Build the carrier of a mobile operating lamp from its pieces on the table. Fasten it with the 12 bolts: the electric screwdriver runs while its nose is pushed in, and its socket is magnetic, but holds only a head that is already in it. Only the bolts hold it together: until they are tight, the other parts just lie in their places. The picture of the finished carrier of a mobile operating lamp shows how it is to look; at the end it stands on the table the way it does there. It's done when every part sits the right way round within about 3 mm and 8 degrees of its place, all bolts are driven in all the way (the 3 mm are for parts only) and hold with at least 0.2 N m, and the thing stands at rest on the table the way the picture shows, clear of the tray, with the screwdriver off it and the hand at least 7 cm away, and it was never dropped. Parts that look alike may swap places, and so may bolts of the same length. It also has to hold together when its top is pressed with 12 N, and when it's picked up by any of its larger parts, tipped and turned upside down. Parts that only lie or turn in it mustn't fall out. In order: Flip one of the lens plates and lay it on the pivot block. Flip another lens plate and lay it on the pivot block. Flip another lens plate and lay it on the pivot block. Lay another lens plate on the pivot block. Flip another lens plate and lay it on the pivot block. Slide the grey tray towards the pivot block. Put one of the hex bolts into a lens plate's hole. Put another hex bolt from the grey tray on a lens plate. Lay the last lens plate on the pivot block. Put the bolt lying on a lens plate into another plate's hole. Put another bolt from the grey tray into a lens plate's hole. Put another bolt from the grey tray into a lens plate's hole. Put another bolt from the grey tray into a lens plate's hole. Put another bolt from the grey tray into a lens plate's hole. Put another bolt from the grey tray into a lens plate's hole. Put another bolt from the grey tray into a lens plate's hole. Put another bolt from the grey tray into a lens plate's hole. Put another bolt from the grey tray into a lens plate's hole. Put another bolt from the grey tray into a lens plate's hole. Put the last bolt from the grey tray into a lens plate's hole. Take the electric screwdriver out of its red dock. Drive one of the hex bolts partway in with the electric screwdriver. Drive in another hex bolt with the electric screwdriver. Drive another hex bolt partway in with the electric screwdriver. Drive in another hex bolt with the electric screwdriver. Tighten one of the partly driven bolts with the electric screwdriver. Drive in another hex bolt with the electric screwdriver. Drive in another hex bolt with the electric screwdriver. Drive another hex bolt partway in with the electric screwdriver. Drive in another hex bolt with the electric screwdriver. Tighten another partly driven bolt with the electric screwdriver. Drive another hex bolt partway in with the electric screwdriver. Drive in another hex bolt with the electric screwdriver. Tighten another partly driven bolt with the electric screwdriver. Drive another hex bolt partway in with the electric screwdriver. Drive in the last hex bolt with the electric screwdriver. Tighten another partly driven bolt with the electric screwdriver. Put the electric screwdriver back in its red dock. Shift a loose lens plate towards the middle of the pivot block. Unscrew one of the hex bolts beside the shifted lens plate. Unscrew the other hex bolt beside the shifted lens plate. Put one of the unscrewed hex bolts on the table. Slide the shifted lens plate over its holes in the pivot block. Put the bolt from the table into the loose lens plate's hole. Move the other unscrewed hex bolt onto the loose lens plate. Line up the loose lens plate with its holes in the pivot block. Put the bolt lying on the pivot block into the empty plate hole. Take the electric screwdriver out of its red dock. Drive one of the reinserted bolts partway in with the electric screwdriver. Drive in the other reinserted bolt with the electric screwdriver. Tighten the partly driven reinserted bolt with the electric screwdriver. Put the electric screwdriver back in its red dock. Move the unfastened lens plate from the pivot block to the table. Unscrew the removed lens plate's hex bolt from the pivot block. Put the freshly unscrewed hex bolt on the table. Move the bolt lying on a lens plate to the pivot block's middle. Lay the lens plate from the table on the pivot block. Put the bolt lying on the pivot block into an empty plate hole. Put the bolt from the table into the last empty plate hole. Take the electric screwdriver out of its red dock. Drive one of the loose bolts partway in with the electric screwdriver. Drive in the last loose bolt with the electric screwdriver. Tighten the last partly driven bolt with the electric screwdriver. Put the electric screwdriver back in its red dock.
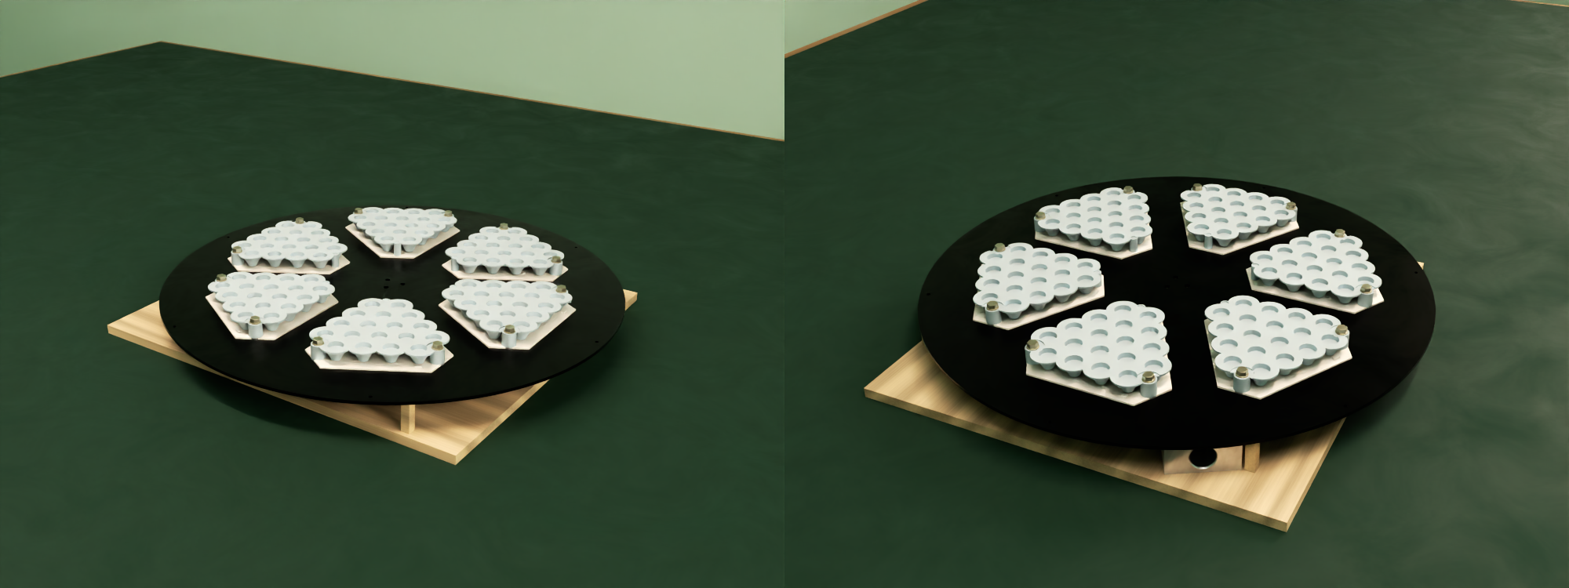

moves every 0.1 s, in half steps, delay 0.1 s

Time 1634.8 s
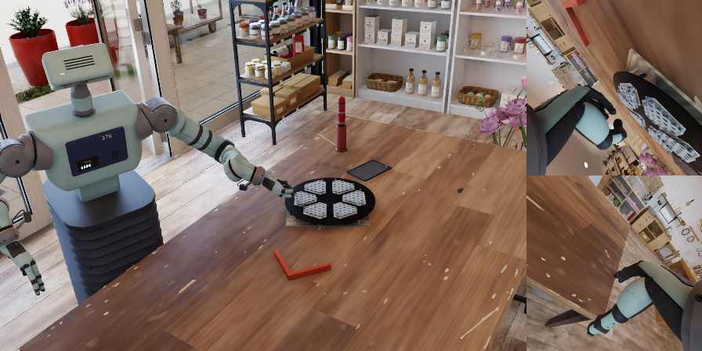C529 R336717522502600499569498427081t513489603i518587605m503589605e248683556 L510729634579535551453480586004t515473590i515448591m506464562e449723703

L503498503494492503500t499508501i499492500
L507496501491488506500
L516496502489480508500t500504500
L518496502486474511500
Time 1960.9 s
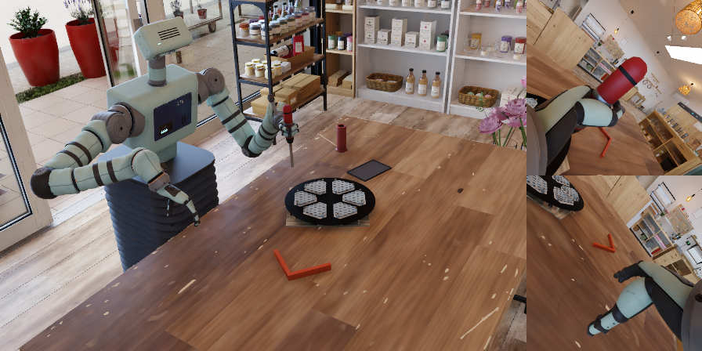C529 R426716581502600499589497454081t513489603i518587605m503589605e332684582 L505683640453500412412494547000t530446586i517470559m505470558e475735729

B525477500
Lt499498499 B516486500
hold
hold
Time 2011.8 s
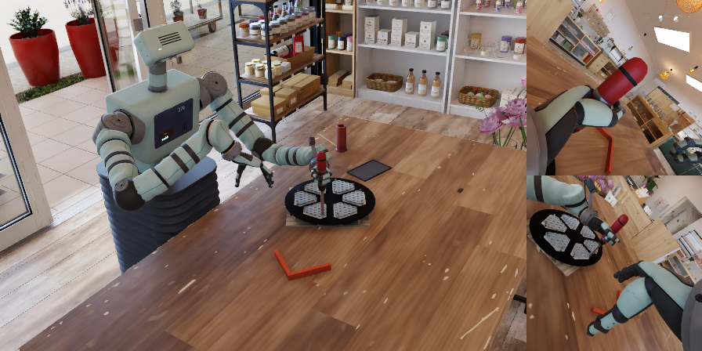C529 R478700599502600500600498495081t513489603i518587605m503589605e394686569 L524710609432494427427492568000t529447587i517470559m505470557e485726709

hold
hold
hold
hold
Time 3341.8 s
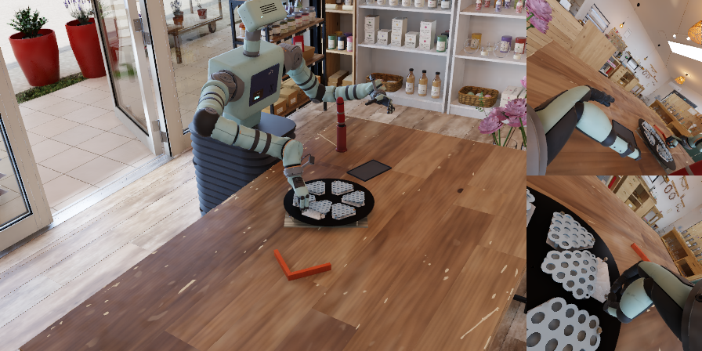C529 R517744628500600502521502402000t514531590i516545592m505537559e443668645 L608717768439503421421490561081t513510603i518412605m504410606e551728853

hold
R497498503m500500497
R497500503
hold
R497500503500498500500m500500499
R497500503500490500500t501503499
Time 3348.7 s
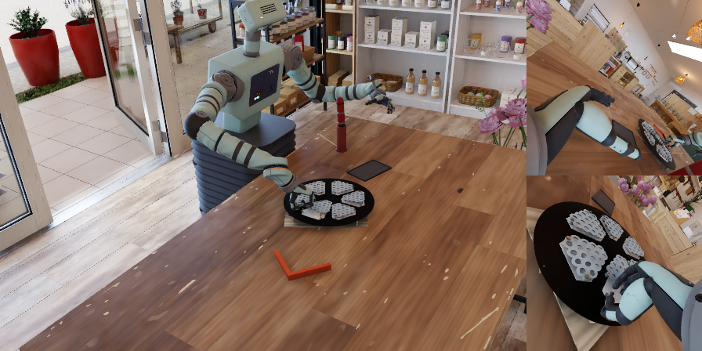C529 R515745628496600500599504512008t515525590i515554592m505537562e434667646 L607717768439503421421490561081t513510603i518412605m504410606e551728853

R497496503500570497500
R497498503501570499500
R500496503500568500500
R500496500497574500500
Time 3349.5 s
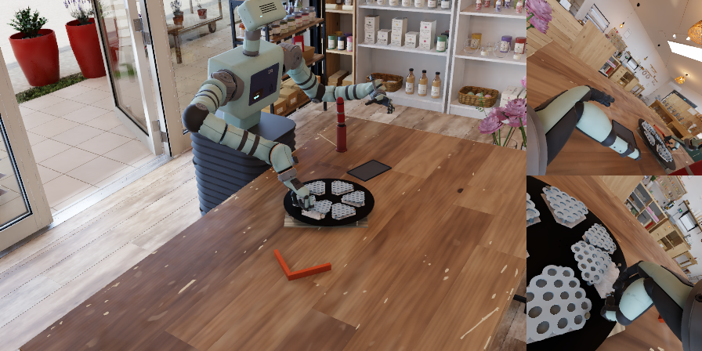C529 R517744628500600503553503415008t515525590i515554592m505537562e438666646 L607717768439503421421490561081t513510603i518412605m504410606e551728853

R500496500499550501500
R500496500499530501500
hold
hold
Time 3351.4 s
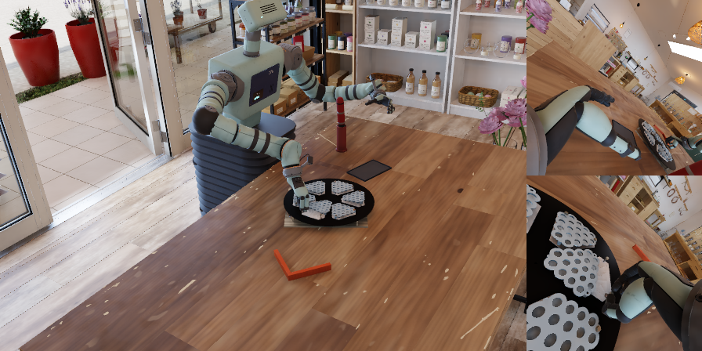C529 R517744628500600503524502403000t515529590i515548592m505537562e443667645 L608717768439503421421490561081t513510603i518412605m504410606e551729853

Rt500503500i500500499
Rt500504500
Rt500504500
Rt500504500
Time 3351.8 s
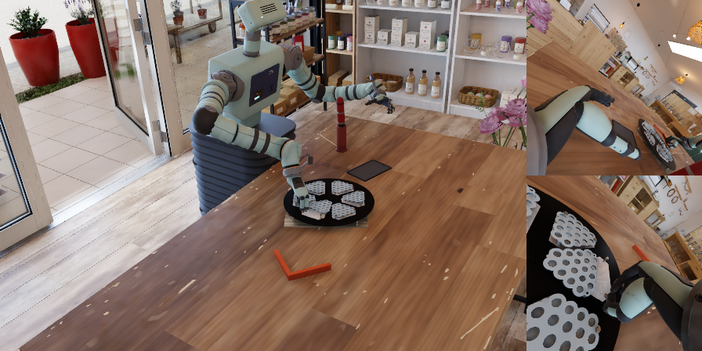C529 R517744628500600503524503403000t515532590i516547591m505537562e443667645 L608717768439503421421490561081t513510603i518412605m504410606e551729853

Rt500499500
Rt500501499i500497499m500500499
Rt500502498i500496498m500500497
hold
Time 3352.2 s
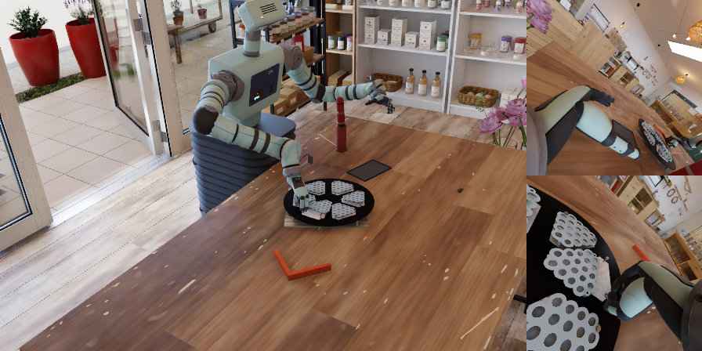C529 R517744628500600503524502403000t515533591i516547591m505537562e443667645 L608717768439503421421490561081t513510603i518412605m504410606e551729853

Rm500500497
Rm500500497
R500498500
Rm500500497
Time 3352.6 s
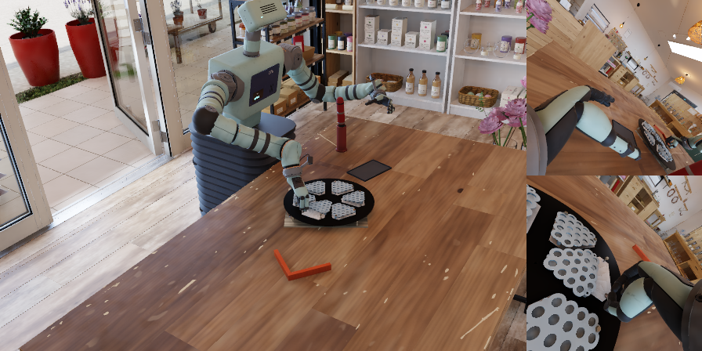C529 R517744628500600503524502403000t514533590i516547591m505537557e443667645 L607717768439503421421490561081t513510603i518412605m504410606e551729853

R499498501500498500500
R499498501500488500500
R499498501500476500500
R497498500500464500500t501503498
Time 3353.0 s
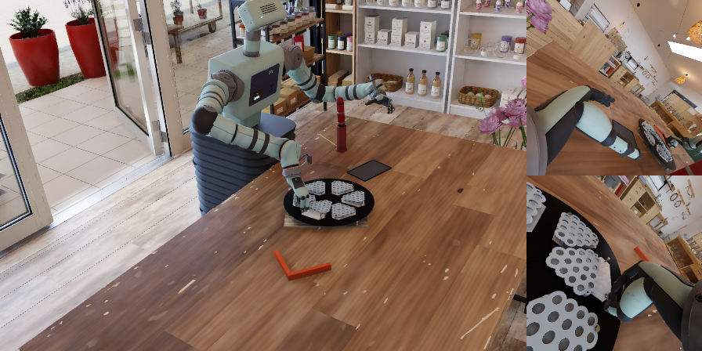C529 R517744628500600503534503406000t514532590i516547591m505537555e441666645 L608717768439503421421490561081t513510603i518412605m504410606e551729853

R497498500500454500500
R499496499500450500500
R500496500501450499500
R499496501500450497500
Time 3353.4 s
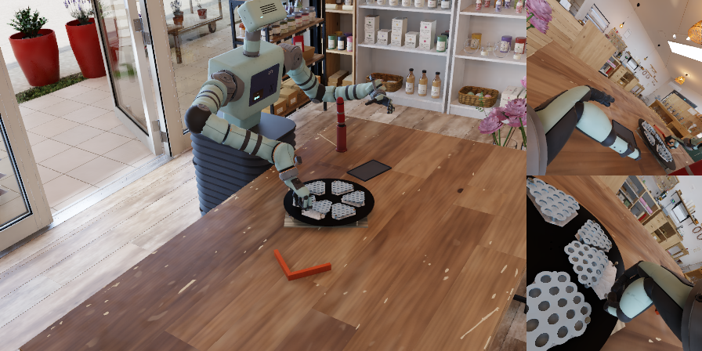C529 R517744628499600502565503424000t515532590i516546591m505537555e436665646 L607717768439503421421490561081t513510603i518412605m504410606e551729853

R500496503500450500500i500497499
R500498500500450500500
R500498500500448500500
R499498501500448500500
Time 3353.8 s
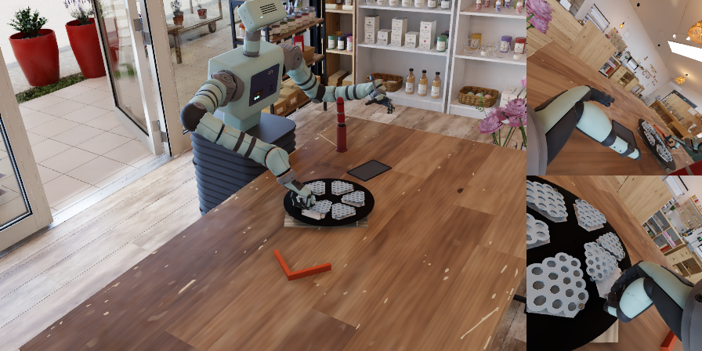C529 R516744628498600502589503455000t515532590i516546591m505537555e434663647 L607717768439503421421490561081t513510603i518412605m504410606e551729853

R499498501500450500500
R499498501500450500500
R499498501500450500500
R499498501500448500500
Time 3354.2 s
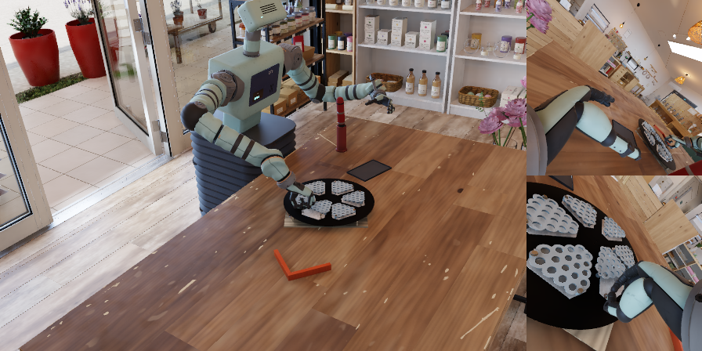C529 R516744627497600500600503491000t515532590i516546591m505537555e434664646 L608717768439503421421490561081t513510603i518412605m504410606e552729853

R499498501500448500500
R500498503501448499500e517526497
R500498506501448499500
R499498504500450500500
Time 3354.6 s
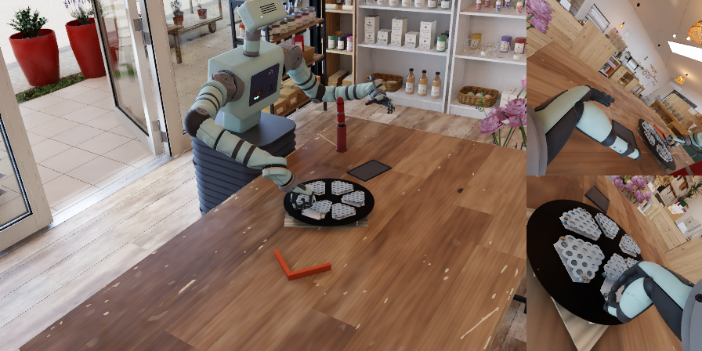C529 R515744627498600500595502531000t515532590i516546591m505537555e437670646 L608717768439503421421490561081t513510603i518412605m504410606e551728853

R497498503500450500500
R499498501500450500500
R499498501499452501500
R499498501499462501500
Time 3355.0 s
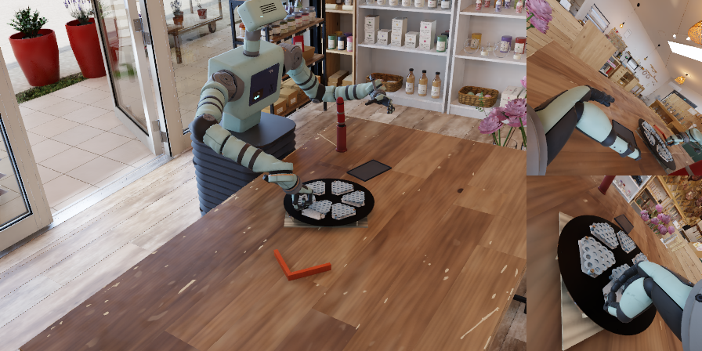C529 R515744627498600499577502564000t515532590i516546591m505537555e443675645 L608717768439503421421490561081t513510603i518412605m504410606e551728853

R499498501500474500500
R499498501500486500500
hold
hold
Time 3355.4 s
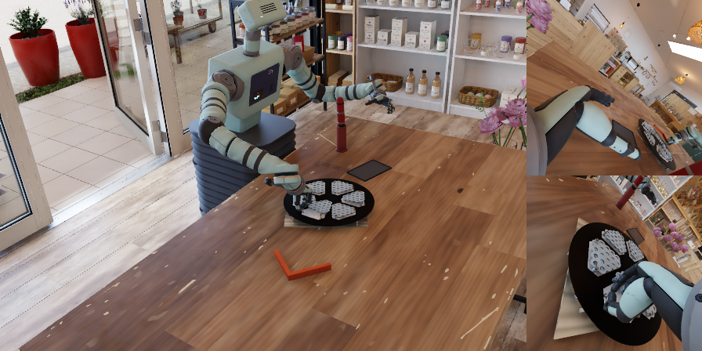C529 R515744627498600499568502574000t515532590i516546591m505537555e446676645 L607717768439503421421490561081t513510603i518412605m504410606e551728853

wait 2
Rt500502499i500498499
Rt500501500i500499500
Rt500499500i500501500
Rt500498500i500502500
Rt500497500i500503500
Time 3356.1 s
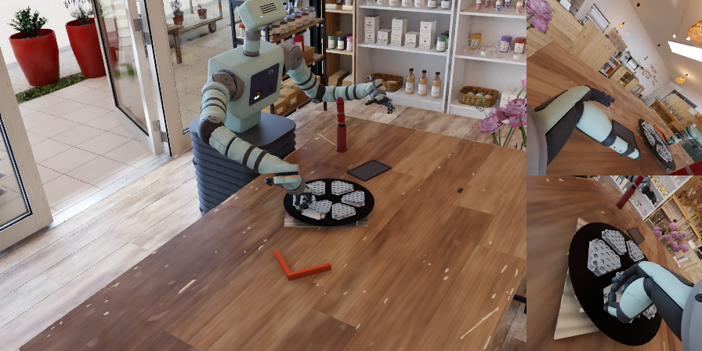C529 R515744627498600499568502573000t514532590i516547591m505537555e446676645 L608717768439503421421490561081t513510603i518412605m504410606e551728853

Rt500495500i499505500m500500501
Rt500495500i499506500m500500504
Rt500496500m500500505
Rm500500505
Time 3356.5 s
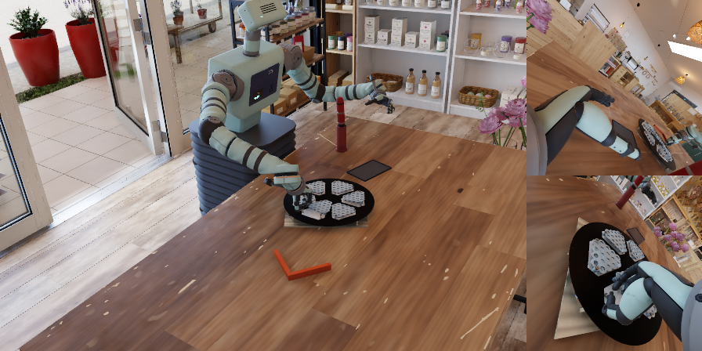C529 R515744627498600499568502573006t514527590i515553591m505537558e446676645 L607717768439503421421490561081t513510603i518412605m504410606e551728853

Rm500500502
Rm500500502
R499496501
hold
Rm500500501
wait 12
R499496501500504500500
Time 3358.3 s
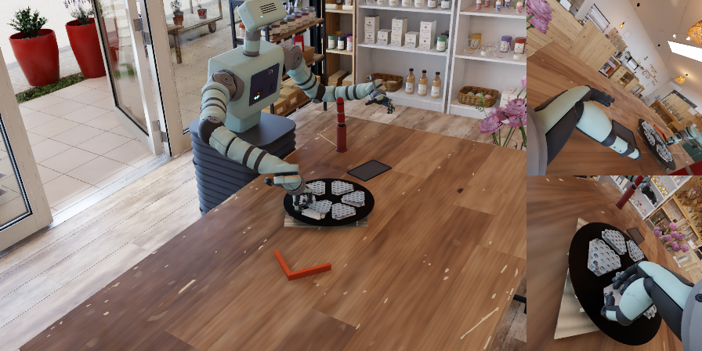C529 R515744627498600499568502573007t514525590i515554591m505536562e446676645 L607717768439503421421490561081t513510603i518412605m504410606e551728853

R500496500500518500500
R499498501499536499500
R499498501499558499500
R497496500500574500500
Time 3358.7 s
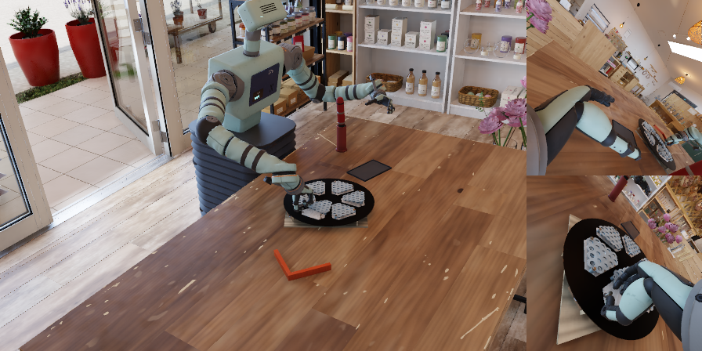C529 R515744627498600499582503558007t514525590i515554591m505536562e440674646 L608717768439503421421490561081t513510603i518412605m504410606e551728853

R496496501500578500500
R497496500500580500500
R499496501499576499500
R497496503499570499500
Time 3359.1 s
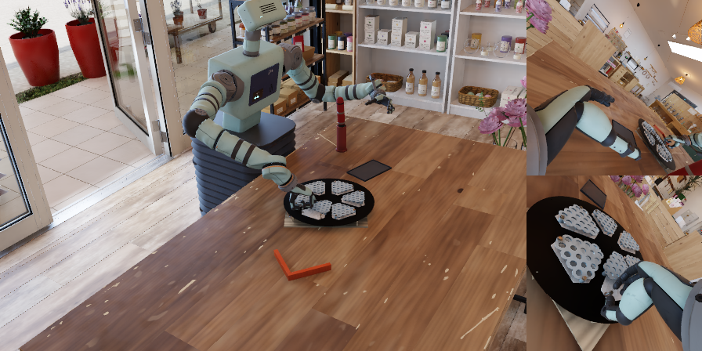C529 R515744627496600500600504501007t514525590i515554591m505536562e434666646 L607717768439503421421490561081t513510603i518412605m504410606e551728853

R497494503501568499500
R499496501501570499500
R499498501499574499500
R497496500497578500500
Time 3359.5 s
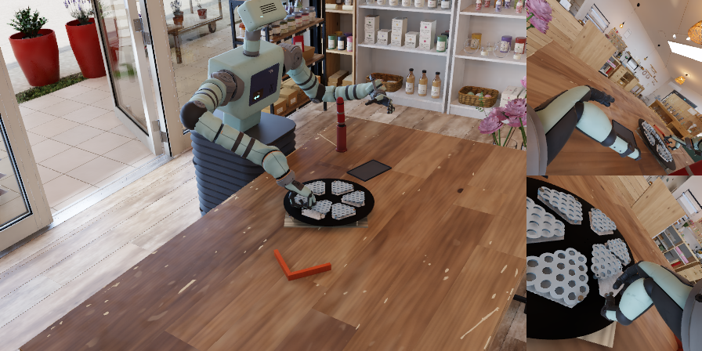C529 R516744628498600503587503450007t514525590i515554591m505536562e434663647 L607717768439503421421490561081t513510603i518412605m504410606e551728853

R497494500497580500500
R499496501499580501500
R499496501499572501500
R499496501499556501500
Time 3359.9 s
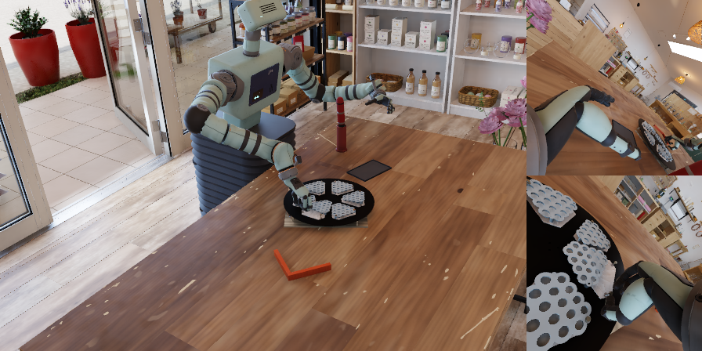C529 R517744628500600503544503410007t514525590i515554591m505536562e439667645 L607717768439503421421490561081t513510603i518412605m504410606e551728853

R499496501499536501500e530504496
R499498501
hold
R497496500500500500500
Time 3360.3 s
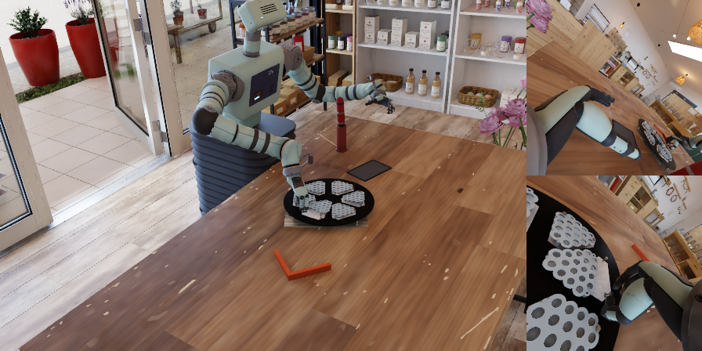C529 R517744628500600503523502403007t514525590i515554591m505536562e443667645 L608717768439503421421490561081t513510603i518412605m504410606e552729854

hold
hold
hold
hold
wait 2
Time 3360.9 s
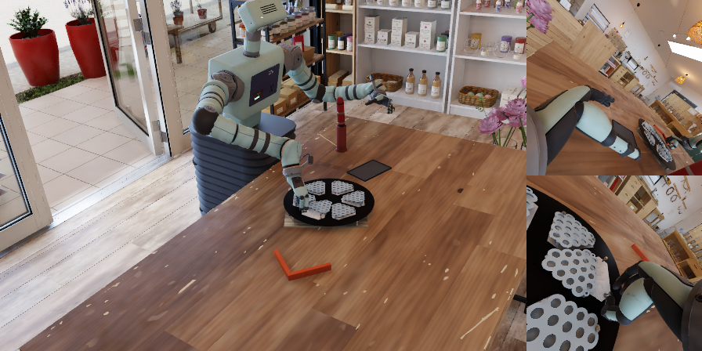C529 R517744628500600503523502403007t514526590i515554591m505536562e443667645 L608717768439503421421490561081t513510603i518412605m504410606e552729853

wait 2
Rt500502500i500498500
Rt500504500i500495500
hold
Ri500495500
Ri500495500
Rt500502500i500495500
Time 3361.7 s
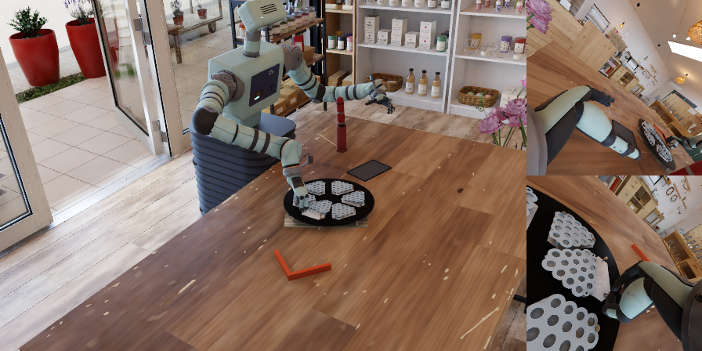C529 R517744628500600503523502403000t515529590i515548592m505536562e443667645 L608717768439503421421490561081t513510603i518412605m504410606e552729853

Rt500502500i501495500
Rt500503500i501495499
Rt500504500i500500499
R500498503t500504500
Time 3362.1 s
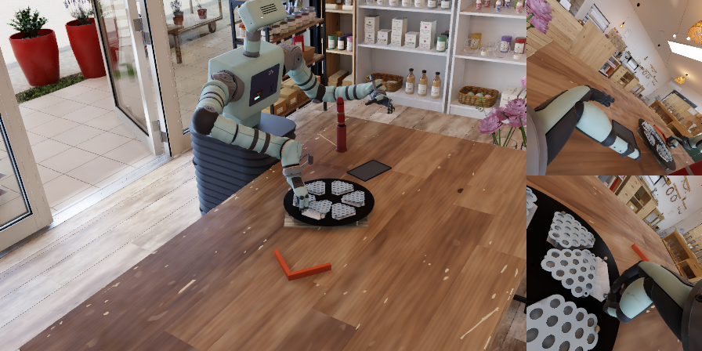C529 R517744628500600503523503403000t514532590i516545592m505536562e443667645 L608717768439503421421490561081t513510603i518412605m504410606e552729853

Rt500499500i500498499
Rt501501498i501495498m500500499
Ri501494498m500500497
Rt501502498i501495498
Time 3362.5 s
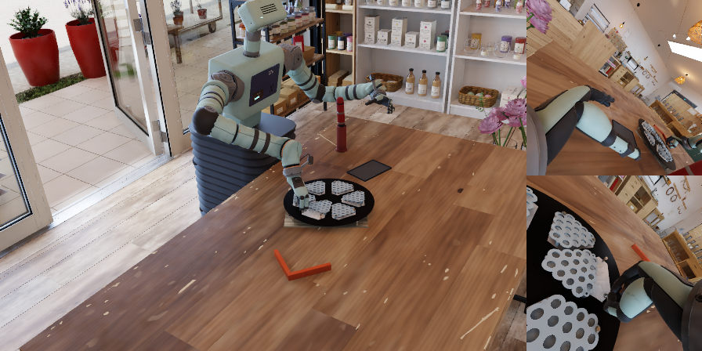C529 R517744628500600503523502403000t515532590i516546592m505536561e443667645 L608717768439503421421490561081t513510603i518412605m504410606e552729853

Rt500503499m500500497
Rm500500497
hold
Rm500500497
R499498504
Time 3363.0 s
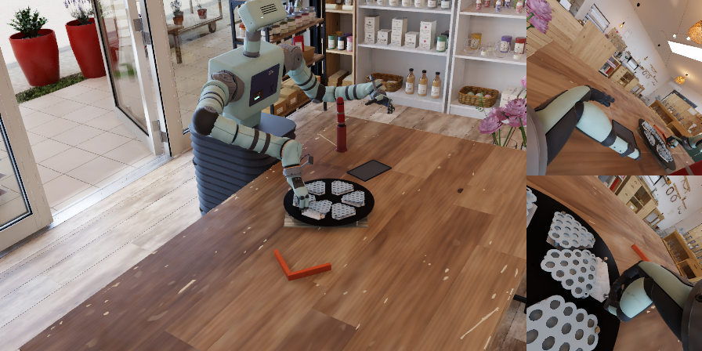C529 R517744627500600503523502403000t515534589i516545592m505537556e443667645 L607717768439503421421490561081t513510603i518412605m504410606e552729853

Rm500501498
R499498504500498500500
R499498504500490500500
R499498504500478500500
R499498504500464500500
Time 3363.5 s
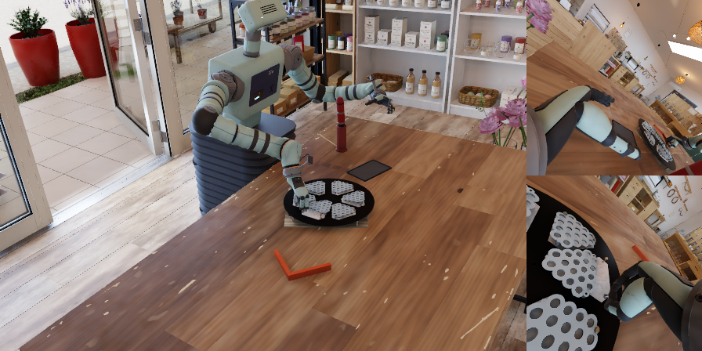C529 R517744628500600502528502404000t515534589i516545592m505537555e441667645 L608717768439503421421490561081t513510603i518412605m504410606e551729853

R499498504500454500500
R499498504500448500500
R497498503501448499500
R497498503501448499500
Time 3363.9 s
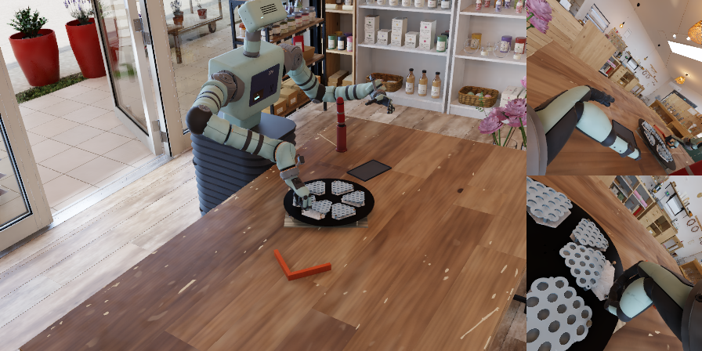C529 R517744628499600502560503420000t515534589i516545592m505537555e436665646 L608717768439503421421490561081t513510603i518412605m504410606e551729854

R497498503500448500500
R497498503500448500500
R497498503501448499500e501486501
R496498501501448499500
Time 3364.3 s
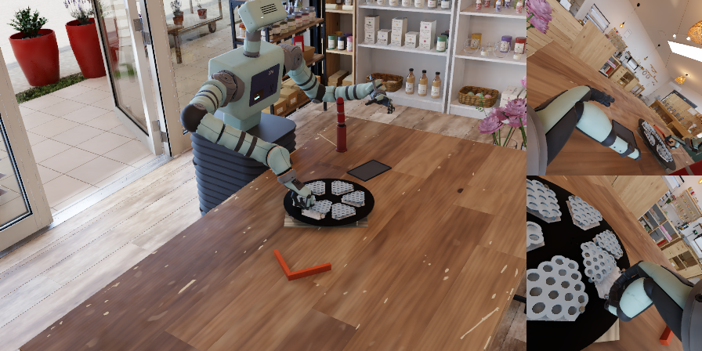C529 R516744628498600502586503449000t515535589i516545592m505537555e434663647 L608717768439503421421490561081t513510603i518412605m504410606e551728853

R494500500499450499500
R496502501499450499500
R494500500500450500500
R494500500500448500500
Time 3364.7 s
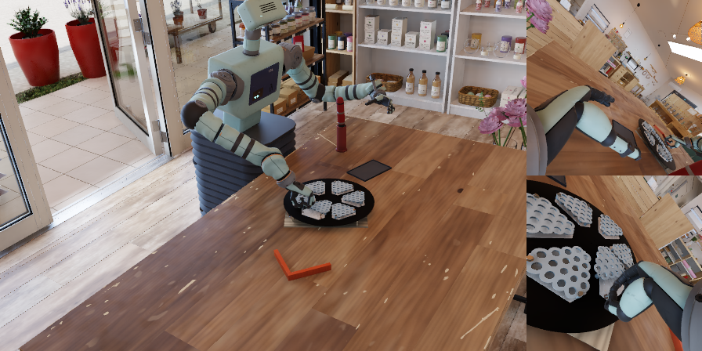C529 R516744628497600500599503485000t515535589i516545592m505537555e435663646 L608717768439503421421490561081t513510603i518412605m504410606e551728853

R496500501500448500500
R496500501501448499500
R496498501501448499500
R497498500500448500500
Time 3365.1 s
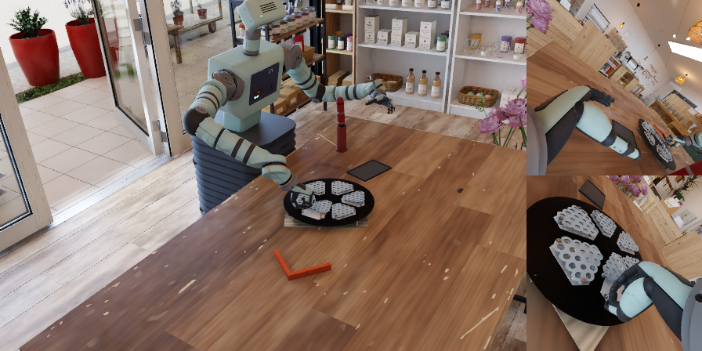C529 R515744628498600500597502525000t515535589i516545592m505537555e436670646 L608717768439503421421490561081t513510603i518412605m504410606e551728853

R497498500500448500500
R497500503500450500500
R497500503500452500500i501495498e538518496
R497500500500460500500
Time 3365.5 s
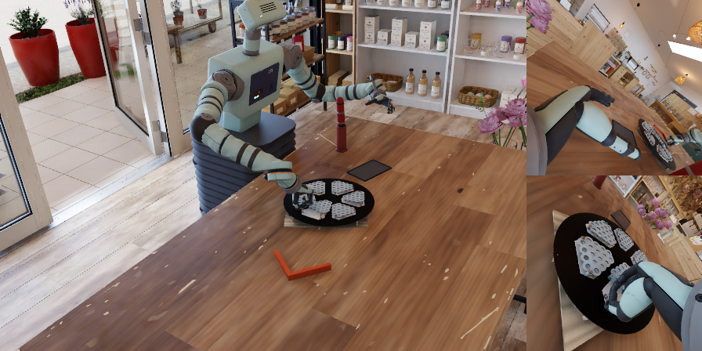C529 R515744627498600499580502560000t515535589i516544592m505537555e443675645 L608717768439503421421490561081t513510603i518412605m504410606e551728853

R497500500500470500500
R497500500500484500500
Rt500501500
R496500499
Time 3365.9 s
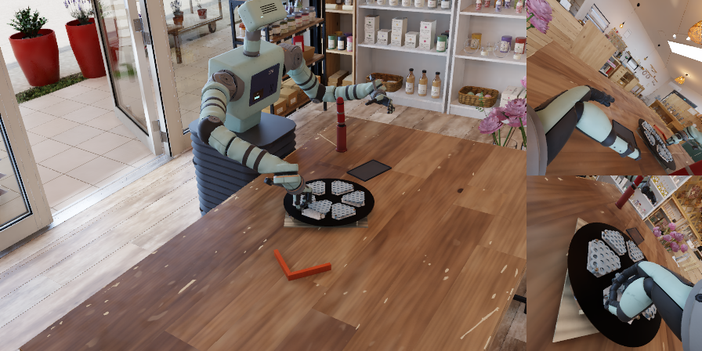C529 R515744627498600498568502573000t515534589i517544592m505537555e446676645 L608717768439503421421490561081t513510603i518412605m504410606e551728853

hold
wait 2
Rt500497501i499500499m500499502
Rt500493501i499506499m500500505
Rt500491502i498510499m500500505
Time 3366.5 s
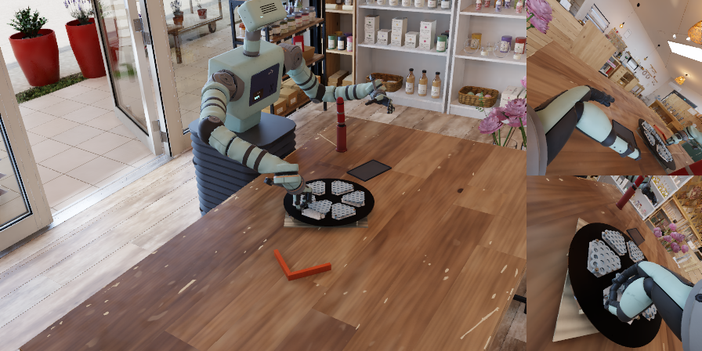C529 R515744627498600498568502573000t515533589i516545592m505537557e446676645 L608717768439503421421490561081t513510603i518412605m504410606e551728853

Rt500491502i499509500
R499498501m500500502
Rt500498500m500500502
Rm500499502
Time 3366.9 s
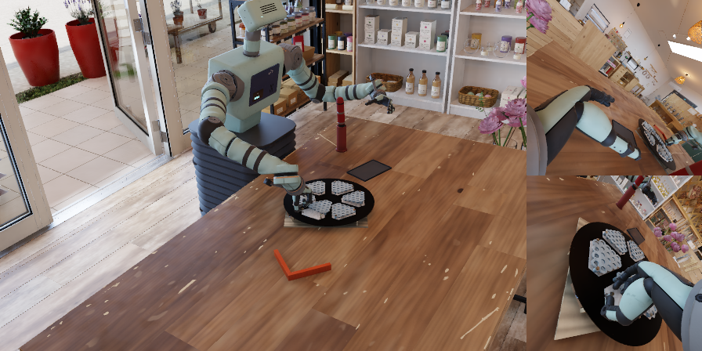C529 R515744627498600498568502573008t515525591i515554592m505537561e446676645 L608717768439503421421490561081t513510603i518412605m504410606e551728853

hold
Rm500500501
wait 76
R499496501
R499492501
R499484501
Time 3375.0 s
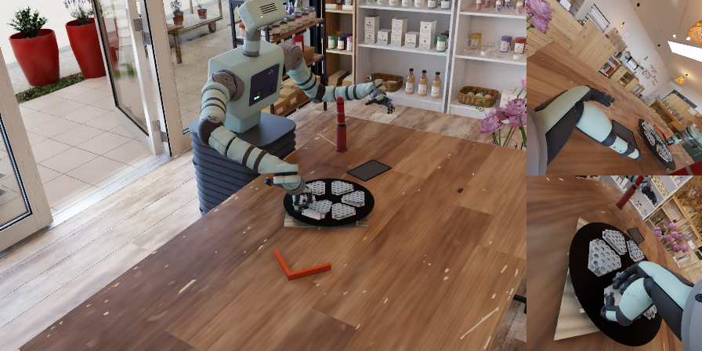C529 R515744627498600498568502573008t514525590i515554592m505537562e446676645 L607717768439503421421490561081t513510603i518412605m504410606e551728853

R497478503
R499474504
R503470503500504500500
R508472506500510500500
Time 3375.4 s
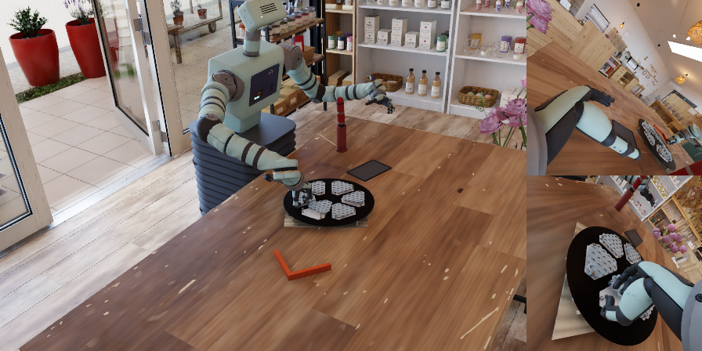C529 R515739627498600498569502572008t514525590i515554592m505537562e445673645 L607717768439503421421490561081t513510603i518412605m504410606e551728853

R518482510500518500500
R530492513500528500500
R539496517500534500500
R544496522500536500500
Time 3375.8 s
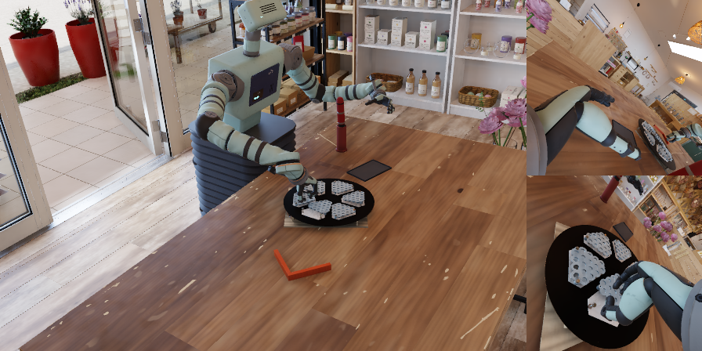C529 R522737630497600499582503557008t514525590i515554592m505537562e445672645 L607717768439503421421490561081t513510603i518412605m504410606e551728853

R545496523501538499500
R545496523500538497500
R544496522499536499500
R544494522499536499500
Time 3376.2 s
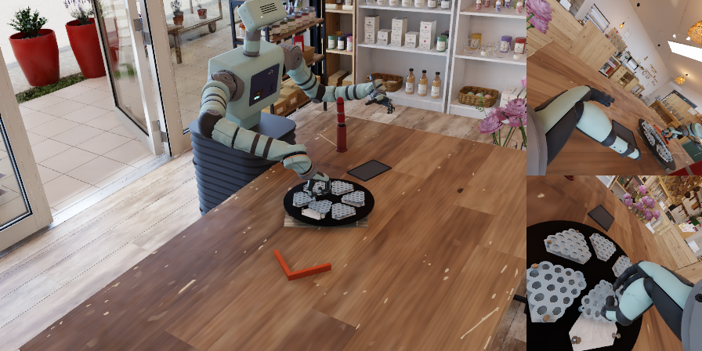C529 R532737635497600500595503532008t514525590i515554592m505537562e448670645 L607717768439503421421490561081t513510603i518412605m504410606e551728853

R544496522500538500500
R542498520500538500500
R544500522499538499500
R545498520499538499500e547480505
